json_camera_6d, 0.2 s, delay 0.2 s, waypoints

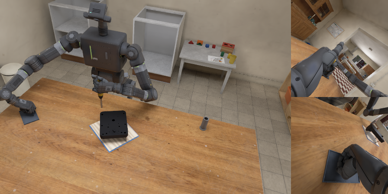R -803 110 1528, -7 76 64, 95 -15 28, 0, tips 17 39 107, 19 52 108, 6 43 74, -10 40 66, -21 39 60. L -315 -112 1303, -81 -49 32, 52 -35 77, 0, tips 67 -94 79, 21 -34 67, 6 -30 60, -11 -26 55, -29 -43 71. Base. Camera 1126, 7 -76 -65
{"right": {"position": [-0.803, 0.110, 1.528], "rotation": [-0.308, -0.630, 0.713, 0.949, -0.148, 0.279], "gripper": 0.000, "thumb": [0.017, 0.039, 0.107], "index": [0.019, 0.052, 0.108], "middle": [0.006, 0.043, 0.074], "ring": [-0.010, 0.040, 0.066], "little": [-0.021, 0.039, 0.060]}, "left": {"position": [-0.315, -0.112, 1.303], "rotation": [0.268, -0.795, -0.544, 0.525, -0.353, 0.774], "gripper": 0.000, "thumb": [0.067, -0.094, 0.079], "index": [0.021, -0.034, 0.067], "middle": [0.006, -0.030, 0.060], "ring": [-0.011, -0.026, 0.055], "little": [-0.029, -0.043, 0.071]}, "base": [0.000, 0.000, 0.000]}

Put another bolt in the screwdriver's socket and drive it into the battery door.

{"right": {"position": [-0.803, 0.107, 1.526], "rotation": [-0.308, -0.630, 0.713, 0.949, -0.149, 0.279], "gripper": 0.000, "thumb": [0.018, 0.043, 0.104], "index": [0.020, 0.046, 0.104], "middle": [0.006, 0.043, 0.069], "ring": [-0.010, 0.040, 0.061], "little": [-0.021, 0.039, 0.057]}, "left": {"position": [-0.315, -0.112, 1.302], "rotation": [0.269, -0.793, -0.547, 0.526, -0.355, 0.773], "gripper": 0.001, "thumb": [0.063, -0.096, 0.079], "index": [0.022, -0.035, 0.063], "middle": [0.005, -0.033, 0.058], "ring": [-0.012, -0.029, 0.051], "little": [-0.029, -0.043, 0.070]}, "base": [0.000, 0.000, 0.000]}
